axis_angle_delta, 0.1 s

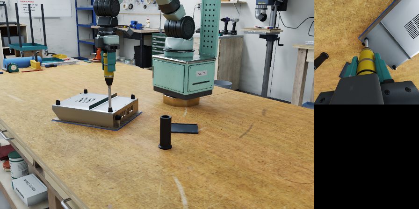R 490 101 1007, 0 0 -100, -7 -100 0, 36. Camera 1094 1133 1217, -61 -74 -29, -78 63 1

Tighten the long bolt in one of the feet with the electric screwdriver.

position: -0.2 0.2 0.0; rotation: 0.15 -0.96 0.25 0.1; gripper: 2.6
